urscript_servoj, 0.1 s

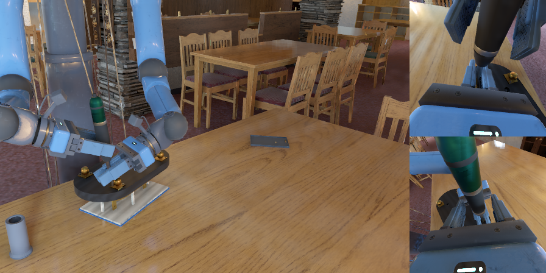R joints 15 11 90 69 -100 97, 518 -120 217, 13 91 -39, 99 -14 1, 60. L joints -19 17 67 66 -69 92, 520 -132 136, 4 -92 -40, -100 -3 -2, 14. Torso joints 724. Base. Camera 1291 -403 573, -74 55 -38, 58 81 3
servoj([0.2602, 0.1898, 1.5711, 1.2043, -1.7513, 1.6962]) # right
rq_move(94) # right
servoj([-0.3241, 0.3020, 1.1686, 1.1599, -1.1971, 1.6014]) # left
rq_move(217) # left
set_torso([0.724])
set_base([0.000, 0.000, 0.0000])

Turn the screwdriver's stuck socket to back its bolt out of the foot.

servoj([0.2603, 0.1905, 1.5698, 1.2043, -1.7512, 1.6958]) # right
servoj([-0.3343, 0.2687, 1.2112, 1.1579, -1.1326, 1.6329]) # left
rq_move(255) # left
set_base([0.000, 0.000, -0.0004])
